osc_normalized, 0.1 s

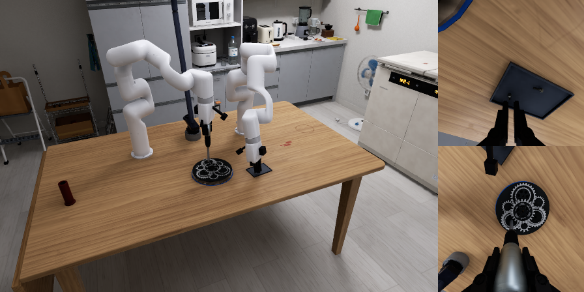R 345 -19 231, -1 0 -100, 73 -68 -1, 34. L 504 186 41, 18 11 -98, -56 83 -1, 8. Camera 1560 -420 902, -80 30 -52, 37 93 -3

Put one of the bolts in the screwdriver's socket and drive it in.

[0.000, 0.000, 0.000, 0.000, 0.000, 0.000, 0.51, 0.000, 0.000, 0.000, 0.000, 0.000, 0.000, 0.80]
